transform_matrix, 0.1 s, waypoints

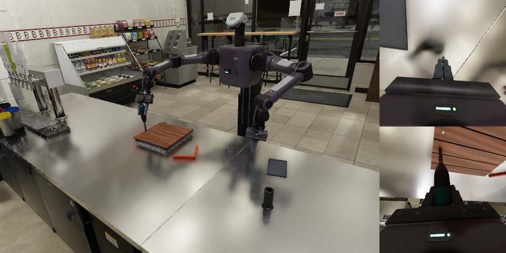R 736 -272 188, 49 28 -82, -50 87 0, 36. L 449 405 50, 8 -12 -99, 54 -83 15, 2. Base. Camera 1479 1051 751, -60 -68 -42, -73 68 -6
right matrix: -0.711 -0.501 0.494 0.736 -0.414 0.865 0.283 -0.272 -0.569 -0.003 -0.822 0.188; gripper: 0.036
left matrix: 0.840 0.537 0.081 0.449 0.543 -0.830 -0.125 0.405 0.001 0.149 -0.989 0.050; gripper: 0.002
base: 0.000 0.000 0.000

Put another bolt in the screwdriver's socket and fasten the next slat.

right matrix: -0.717 -0.493 0.493 0.736 -0.401 0.870 0.287 -0.272 -0.570 0.008 -0.821 0.184; gripper: 0.026
left matrix: 0.952 0.269 0.148 0.470 0.298 -0.924 -0.239 0.310 0.072 0.271 -0.960 0.054; gripper: 0.000
